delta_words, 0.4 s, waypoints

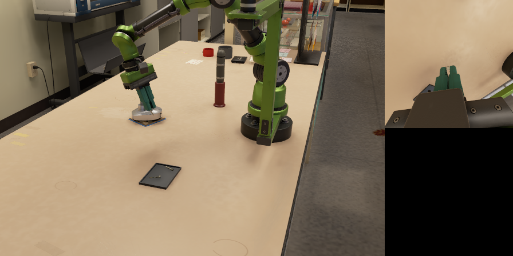R -132 454 1181, 31 95 -5, 77 -21 60, 6. Camera 576, 0 41 91, 100 0 0

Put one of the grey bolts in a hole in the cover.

R left 19 down 20 away 108 tipaway 13 cw 14 tipleft 17 close 3
